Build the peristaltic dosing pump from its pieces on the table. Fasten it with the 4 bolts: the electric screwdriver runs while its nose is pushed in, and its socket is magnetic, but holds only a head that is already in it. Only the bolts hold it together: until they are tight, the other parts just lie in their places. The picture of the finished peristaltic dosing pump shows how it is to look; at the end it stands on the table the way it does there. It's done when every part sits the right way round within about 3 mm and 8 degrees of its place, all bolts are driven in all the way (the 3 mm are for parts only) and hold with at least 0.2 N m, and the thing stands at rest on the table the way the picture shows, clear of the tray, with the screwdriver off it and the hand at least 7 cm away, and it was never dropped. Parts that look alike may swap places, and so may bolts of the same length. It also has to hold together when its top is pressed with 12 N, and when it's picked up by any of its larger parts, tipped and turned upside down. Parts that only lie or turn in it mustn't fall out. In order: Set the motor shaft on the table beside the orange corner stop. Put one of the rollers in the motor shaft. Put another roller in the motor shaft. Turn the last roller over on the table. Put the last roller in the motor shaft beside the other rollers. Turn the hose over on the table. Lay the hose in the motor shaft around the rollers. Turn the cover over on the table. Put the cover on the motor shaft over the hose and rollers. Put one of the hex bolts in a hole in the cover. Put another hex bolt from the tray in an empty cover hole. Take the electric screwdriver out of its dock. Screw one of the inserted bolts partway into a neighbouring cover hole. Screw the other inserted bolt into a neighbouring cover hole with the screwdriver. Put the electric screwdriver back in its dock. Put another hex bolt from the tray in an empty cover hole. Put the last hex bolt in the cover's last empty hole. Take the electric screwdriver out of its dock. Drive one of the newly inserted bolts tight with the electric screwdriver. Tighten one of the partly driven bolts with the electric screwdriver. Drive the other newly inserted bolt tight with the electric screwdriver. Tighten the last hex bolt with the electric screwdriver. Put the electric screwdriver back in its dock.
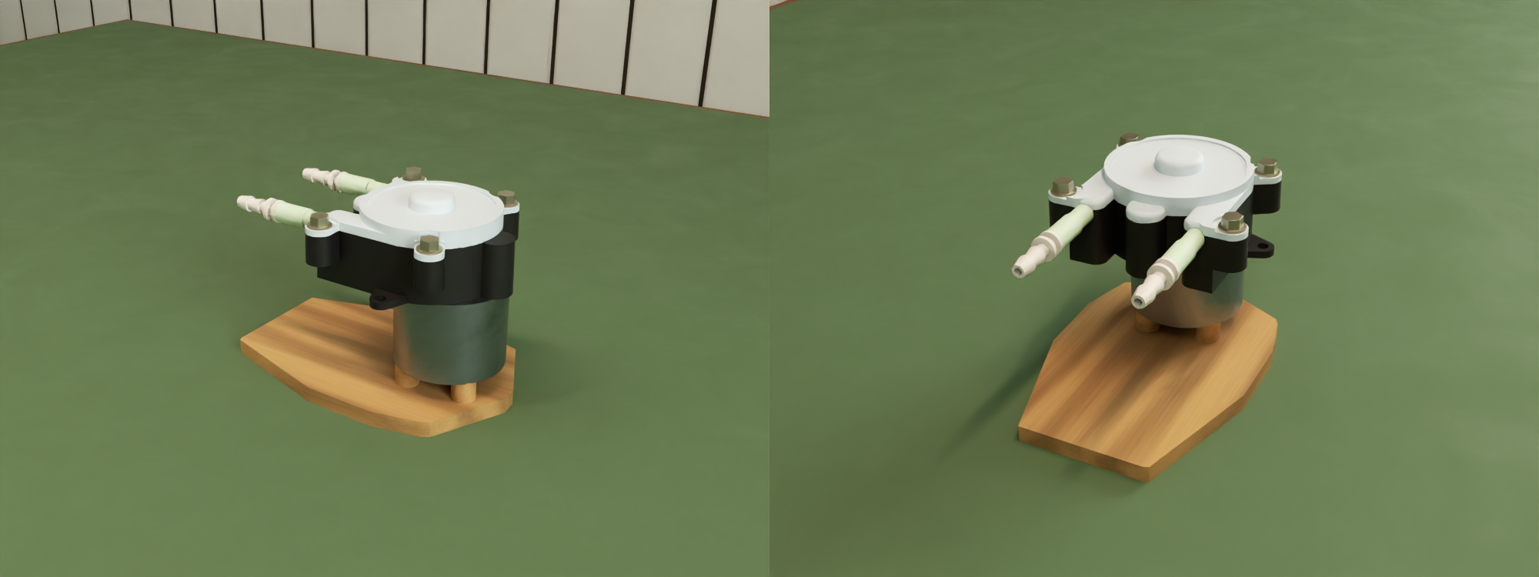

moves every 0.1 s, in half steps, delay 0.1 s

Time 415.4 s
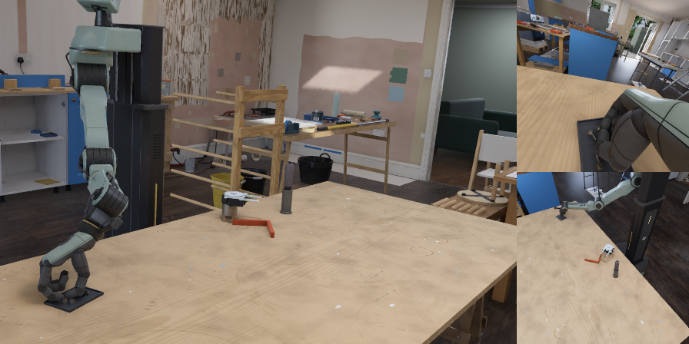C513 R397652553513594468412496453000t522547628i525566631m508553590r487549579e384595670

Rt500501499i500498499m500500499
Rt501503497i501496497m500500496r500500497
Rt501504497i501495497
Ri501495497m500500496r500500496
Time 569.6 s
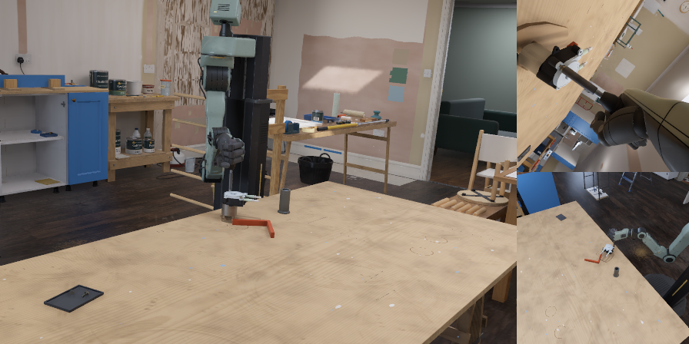C513 R473596726463506407593501463000t544575624i527547579m507546579r487543572e457638857

R515504493500466500500
R515502495500466500500i501509490
R517502495500466500500
R517504495500468500500m501509493
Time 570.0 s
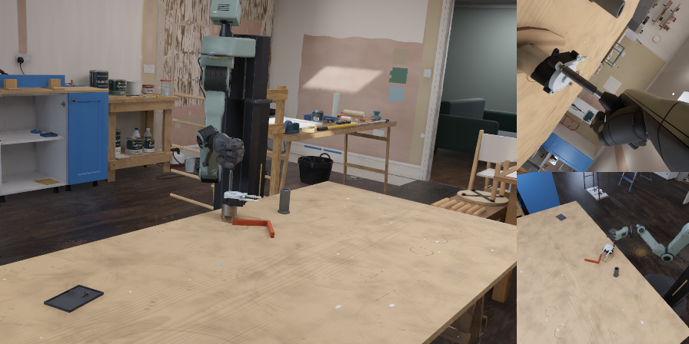C513 R477596725487506401599501487000t544575624i527547579m507547579r487544572e455638853

R516504497500468500500
R515500499500468500500
R511498500502476501500
R504498500502488501500r500508493
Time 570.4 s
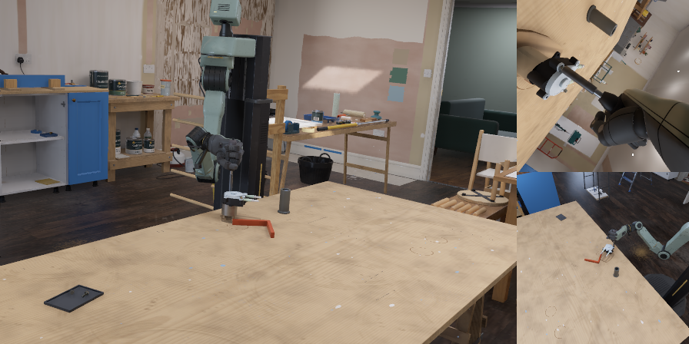C513 R482597724511506401599502511000t544575624i527547580m508547579r487544572e452636847

Rm500509493
hold
hold
hold
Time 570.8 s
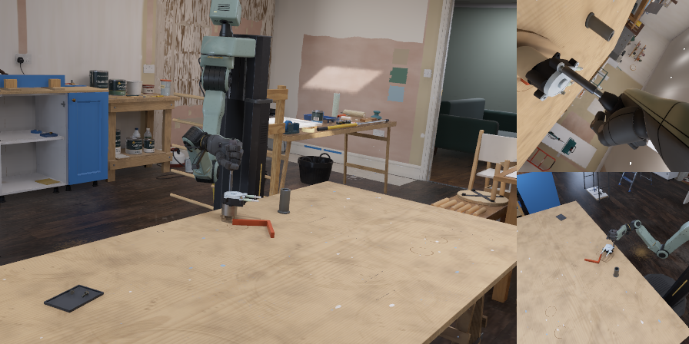C513 R483597724516506402599502516000t544575624i527547579m507547579r487543572e452636845

hold
Rm499509493
R499500502502500501500r499508493
hold
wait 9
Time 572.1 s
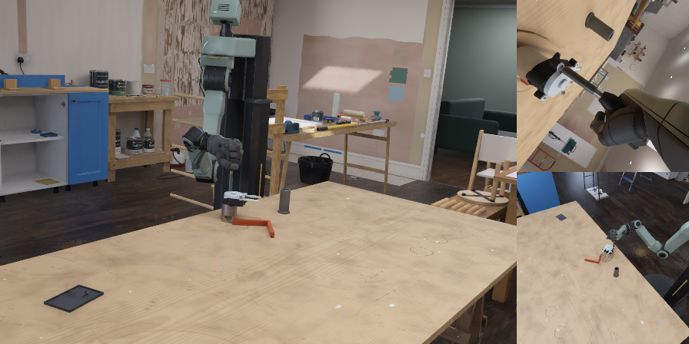C513 R483597724516506401599502516000t544575624i527547579m507547579r487543572e452636845

hold
Rm500509493
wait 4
Ri502508489
hold
R500498500r499509494
R499494502
R497488503i501508489
R497482503
R499482504
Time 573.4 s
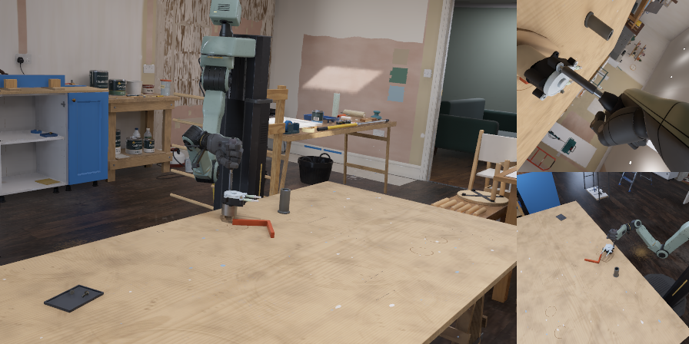C513 R482595724516506401599502516000t544575624i527547579m507547579r487543572e451635845

R500480504
R499480502
R500486500
Ri500508490
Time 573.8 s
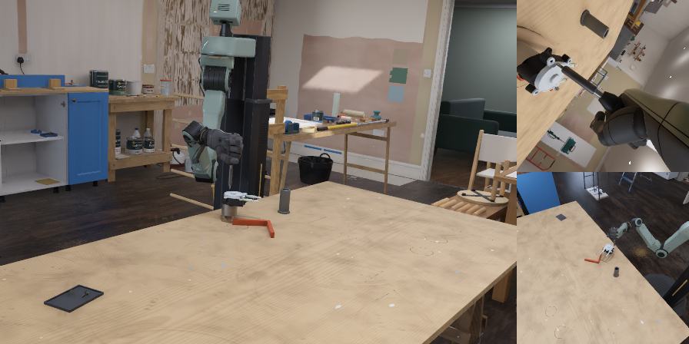C513 R482591725516506401599502516000t544575624i527547579m507547579r487544572e451635843

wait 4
Rm501509493r499508493
hold
hold
hold
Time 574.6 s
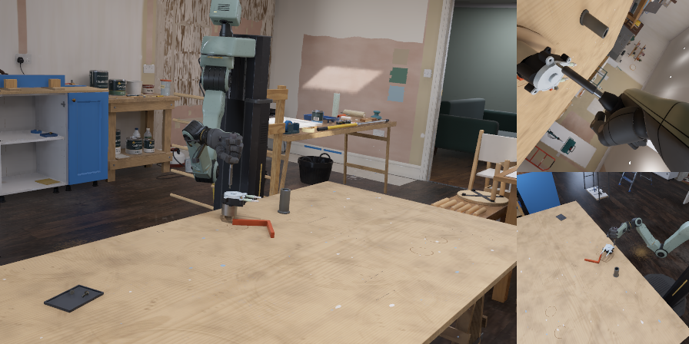C513 R482591725516506402599502516000t544575624i527547579m508547579r487543572e451635842

hold
hold
Rm500509493
hold
hold
Ri501508490m499509493
hold
hold
Rr500508493
hold
hold
hold
hold
hold
hold
Rm500509494
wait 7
Rm500509493
hold
R507496498501506503500
